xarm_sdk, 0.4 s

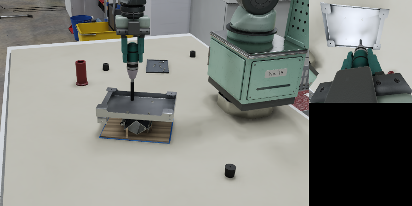R 405 -9 212, 2 7 -100, 99 -17 1, 35. Camera 674 1009 591, -28 -85 -45, -95 31 2
arm.set_servo_cartesian([405.3, -9.4, 212.0, 179.2, -3.9, 80.2])
arm.set_gripper_position(320)

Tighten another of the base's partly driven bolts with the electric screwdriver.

arm.set_servo_cartesian([416.5, 15.0, 227.1, 179.7, -3.5, 76.4])
arm.set_gripper_position(2)
